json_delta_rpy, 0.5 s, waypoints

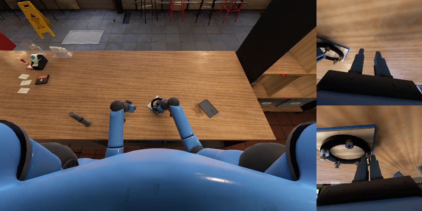R 497 22 53, 28 51 -81, -87 50 2, 11. L 485 195 75, 43 -16 -89, 34 94 0, 28. Base. Head 0 62. Camera 95 0 846, 47 0 -88, 0 -100 0

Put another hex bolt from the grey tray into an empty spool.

{"right": {"position": {"x": 0.5, "y": 0.1, "z": -3.0}, "grip": 0.00}, "base": {"forward": 0.0, "left": -0.1, "turn_left": 0.0}, "head": {"pan": 0.1, "tilt": 0.1}}
